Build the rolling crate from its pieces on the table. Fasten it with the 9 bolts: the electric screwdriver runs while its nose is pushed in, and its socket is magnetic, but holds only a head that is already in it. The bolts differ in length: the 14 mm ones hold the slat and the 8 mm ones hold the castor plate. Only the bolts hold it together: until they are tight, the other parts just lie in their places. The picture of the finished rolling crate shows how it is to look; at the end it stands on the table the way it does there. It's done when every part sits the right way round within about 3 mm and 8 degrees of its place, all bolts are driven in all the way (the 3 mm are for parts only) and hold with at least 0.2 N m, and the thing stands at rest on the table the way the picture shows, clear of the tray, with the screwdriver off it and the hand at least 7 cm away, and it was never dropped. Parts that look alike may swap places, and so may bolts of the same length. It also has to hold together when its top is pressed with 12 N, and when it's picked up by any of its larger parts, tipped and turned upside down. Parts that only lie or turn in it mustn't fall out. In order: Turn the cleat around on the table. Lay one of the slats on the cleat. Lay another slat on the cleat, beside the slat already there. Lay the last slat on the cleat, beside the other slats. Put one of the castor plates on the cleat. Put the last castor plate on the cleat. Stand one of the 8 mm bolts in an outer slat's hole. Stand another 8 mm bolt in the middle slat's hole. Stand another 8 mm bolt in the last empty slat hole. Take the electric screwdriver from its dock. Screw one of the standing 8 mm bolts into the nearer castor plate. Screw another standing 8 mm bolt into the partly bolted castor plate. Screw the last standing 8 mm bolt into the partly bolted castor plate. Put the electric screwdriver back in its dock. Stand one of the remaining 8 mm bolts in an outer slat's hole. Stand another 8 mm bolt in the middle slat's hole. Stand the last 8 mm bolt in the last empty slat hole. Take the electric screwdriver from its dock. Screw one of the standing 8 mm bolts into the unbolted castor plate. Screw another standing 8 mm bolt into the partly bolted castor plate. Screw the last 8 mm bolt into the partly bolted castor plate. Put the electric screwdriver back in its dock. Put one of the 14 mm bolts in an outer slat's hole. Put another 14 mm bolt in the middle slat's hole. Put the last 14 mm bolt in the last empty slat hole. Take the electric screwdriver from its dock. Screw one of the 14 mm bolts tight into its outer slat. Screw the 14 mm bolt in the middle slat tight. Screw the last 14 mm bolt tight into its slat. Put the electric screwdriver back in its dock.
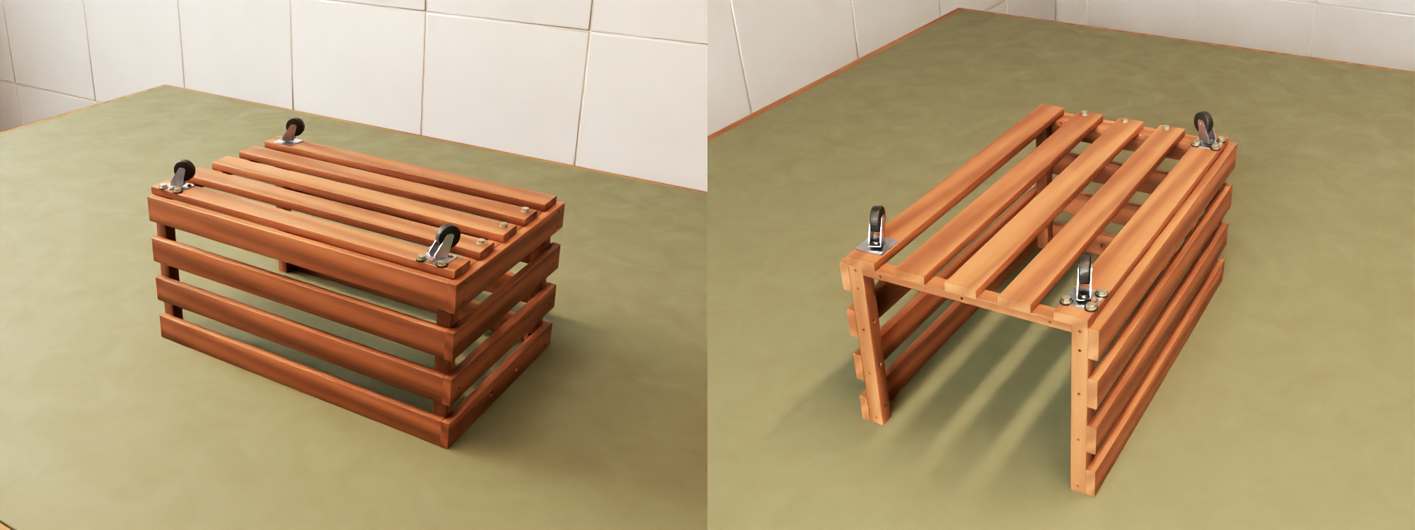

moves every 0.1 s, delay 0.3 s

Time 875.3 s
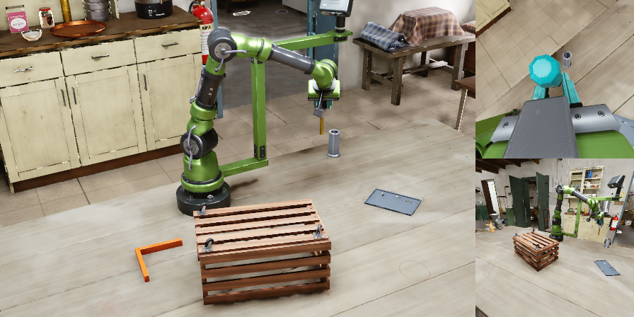C527 R563686699503572570600501495029e490620640

R524507537501487500500
R520510530500489499500
R515514522498492499500e530526511
R509519514497496499500
R503522508496499499500e512513501
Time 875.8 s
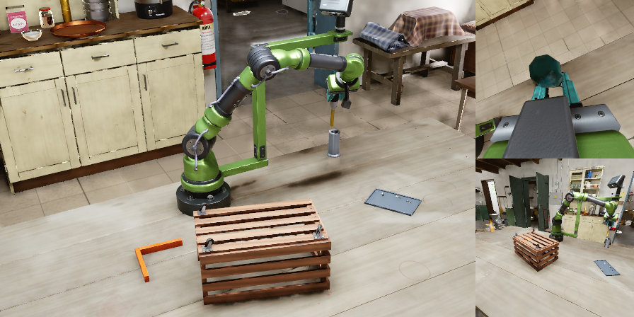C527 R575690719485571568598500522029e515635644

R500524505496500499500
R500524504496500499500e509510496
R499523503497500499500
R499520502498500499500
R499516501
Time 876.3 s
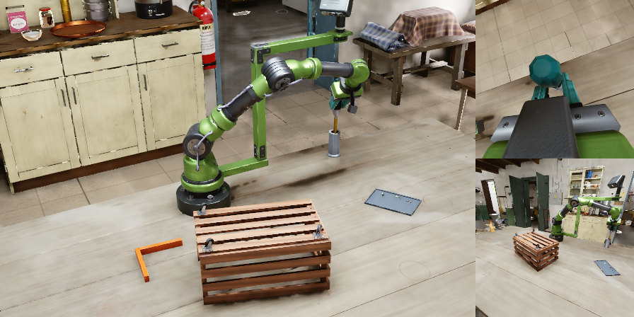C527 R576702724483577562597500526029e523643646

R499512501499500500500
R500507499
R499504499
hold
hold
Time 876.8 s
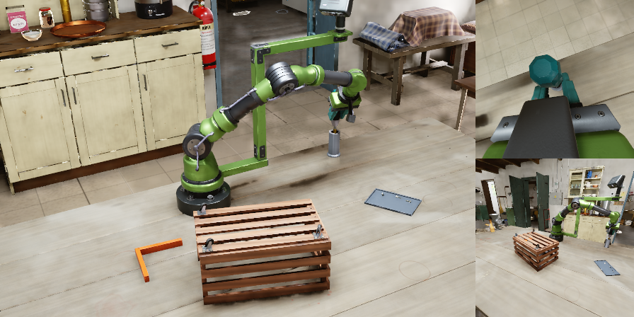C527 R576710725484578560597500526029e525645646

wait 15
R500500500
R500502499
R500505499
R500507498
R500508498
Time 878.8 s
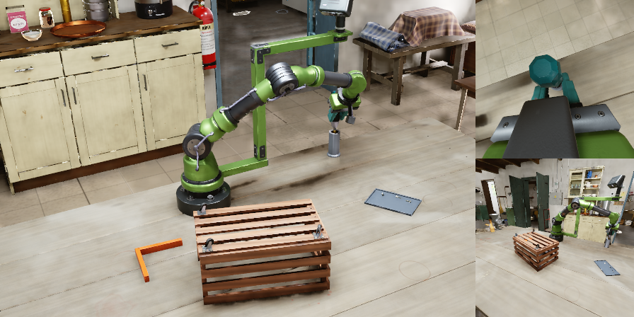C527 R576712725484578560597500526029e525645645

R500508498
R499507499
R499506499
R500505500
R500503501
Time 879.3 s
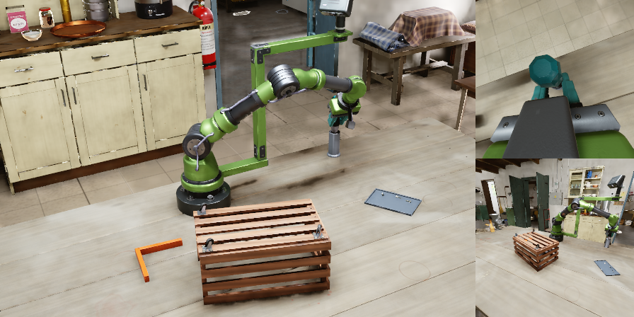C527 R576716724484578560597500526029e526646644

R500501501
R500500500
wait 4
R500501500500500500521
hold
hold
hold
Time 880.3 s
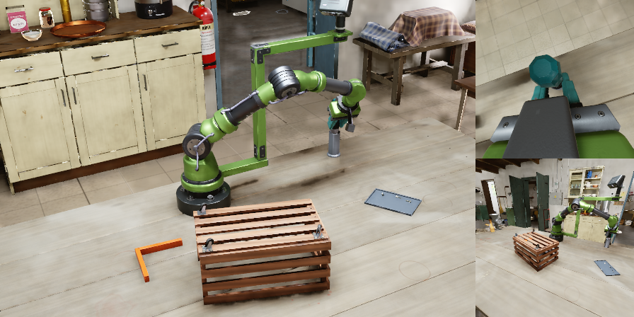C527 R576718724484578560597500526029e526647644

hold
hold
hold
hold
hold
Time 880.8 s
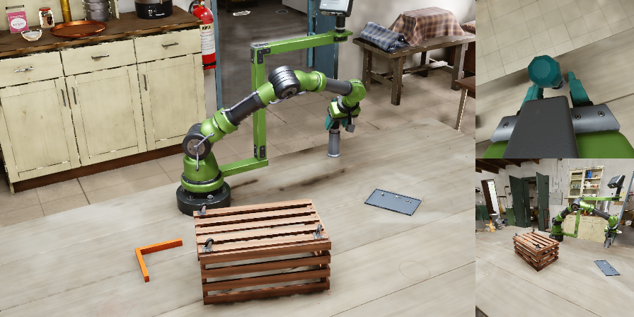C527 R576718724484578560597500526050e526647644

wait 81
R500498497
R501496493
R503493486
R506490480
R508488476500502500500
R508487474499505500500
R508490476498511500500
R508495479497519500500
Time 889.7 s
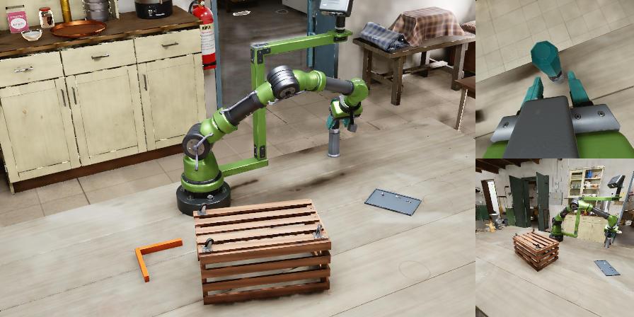C527 R578714717485578560597500525050e524645640

R509500481496528501500
R510504482495534501503
R510507482494537501500
R509507482494538502497
R509507482494539503500
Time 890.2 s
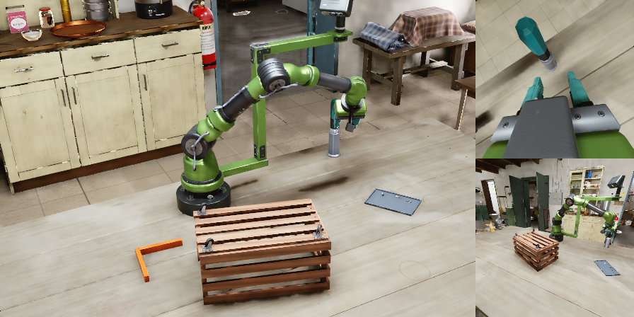C527 R582711705505581558599501490050e514635638

R509506482495539504491e487489521
R509506482496538504500e493495516
R509507481497538505496e497498516
R507507481497538506500
R506506482498538506497
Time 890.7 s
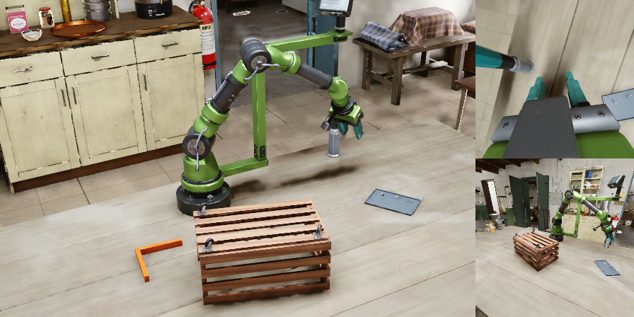C527 R588715695535588533568501427044e505627648

R505506482499538506500
R504506481499539506497
R504507482500539506500e517513496
R504506483501539505497e520516493
R504506482502539505500e521518490
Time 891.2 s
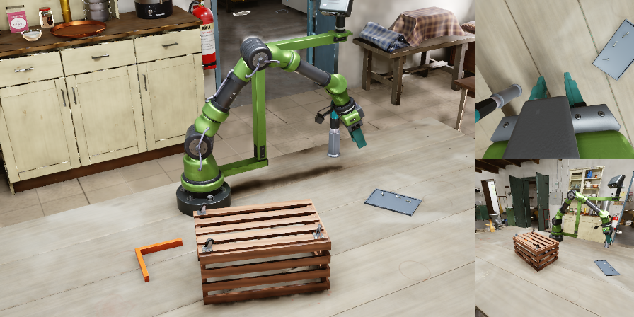C527 R591719685537593502504500400034e509630652

R503506483503539505497e521520488
R502507484504538505500e521522486
R502508485504538504497e519522486
R503508485505538503500
R503507485505538503495
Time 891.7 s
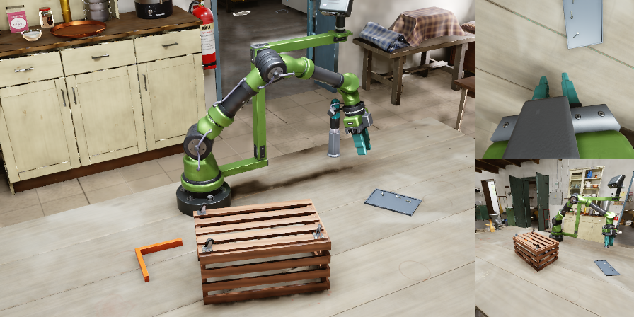C527 R593722676521596482436500423028e520640647

R504507484505535502500
R505508481505531501495
R509511474504523501500e508513487
R513515468502514500500
R513517466501506500500
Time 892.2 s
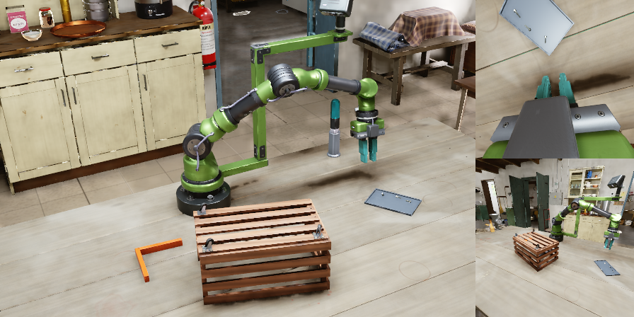C527 R595726667503599483402500482015e527648644

R512516467
R510512473500500500500
R507507482500500500503
R503503490
R501501496
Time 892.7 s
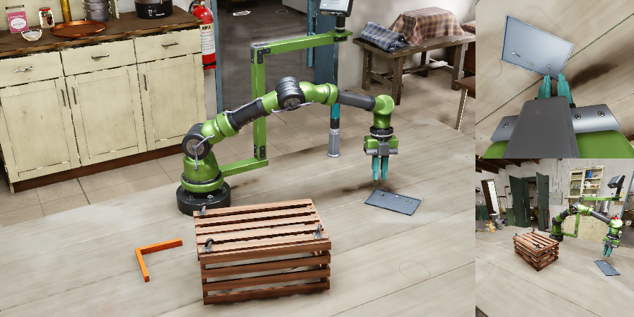C527 R601734650499599486400499501015e530655637

hold
R500500500500500499495
hold
hold
R500499501500500500505
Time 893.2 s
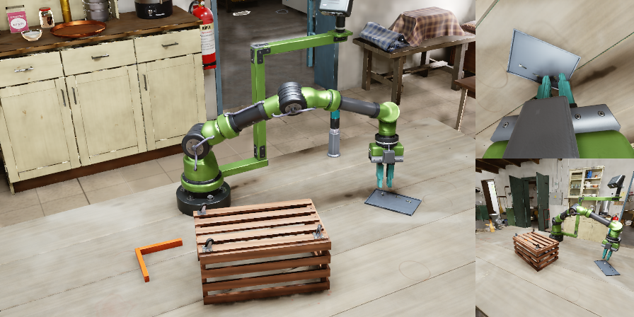C527 R603735646499599486400499501018e531656636

hold
R500500500
hold
hold
hold
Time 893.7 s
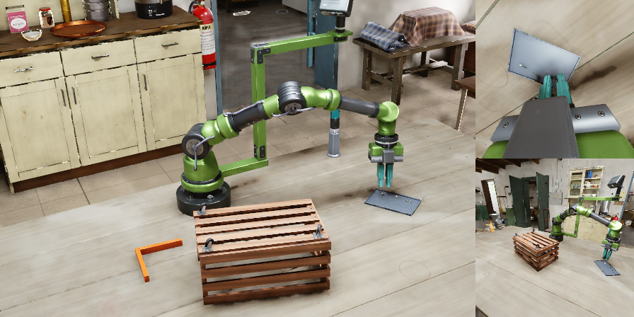C527 R603735646500599486400500501013e531656636

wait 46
R501503500
R501507500500499500500
R501513500500498500500
R501519499500498500500
R500520499500498500500
R500515500
R500510500
